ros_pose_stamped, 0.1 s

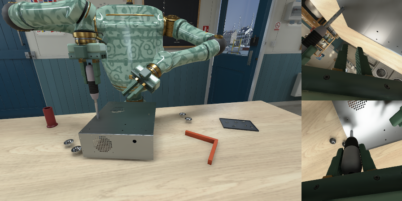R 463 -155 259, 0 0 -100, 33 94 0, 31. L 476 -35 202, 42 -75 -51, 57 66 -49, 18. Base. Camera 978 -21 364, -93 13 -35, 15 99 -1
right_pose: {position: {x: 0.4625, y: -0.1552, z: 0.2589}, orientation: {x: -0.166, y: -0.986, z: 0.000, w: 0.000}}
right_gripper: {position: 0.0314}
left_pose: {position: {x: 0.4757, y: -0.0350, z: 0.2021}, orientation: {x: 0.192, y: 0.846, z: -0.368, w: 0.334}}
left_gripper: {position: 0.0180}
base: {forward: 0.0000, left: 0.0000, turn_left: 0.000}

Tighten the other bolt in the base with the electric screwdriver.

right_pose: {position: {x: 0.4628, y: -0.1557, z: 0.2851}, orientation: {x: -0.167, y: -0.986, z: 0.002, w: 0.001}}
right_gripper: {position: 0.0003}
left_pose: {position: {x: 0.4753, y: -0.0350, z: 0.2025}, orientation: {x: 0.192, y: 0.846, z: -0.368, w: 0.335}}
base: {forward: 0.0001, left: 0.0002, turn_left: 0.000}
